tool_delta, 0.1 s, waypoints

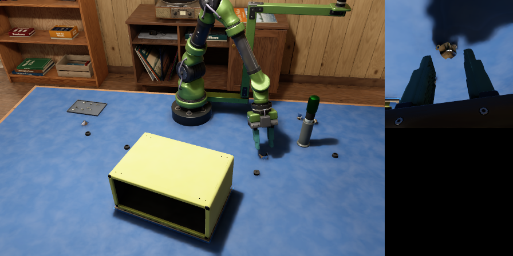R 243 762 891, 11 94 -33, 99 -8 11, 39. Camera 814, -1 61 79, 100 1 0

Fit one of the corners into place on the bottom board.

R503499503499500499500
